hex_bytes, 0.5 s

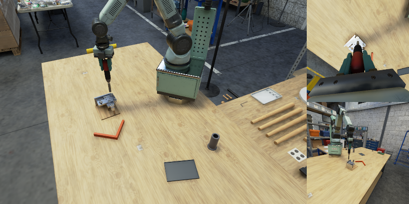R -252 568 927, -1 100 -1, 100 0 -7, 32. Camera 841, 1 66 75, 100 -1 0

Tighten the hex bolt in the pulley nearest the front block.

8297F8838800800800FFF
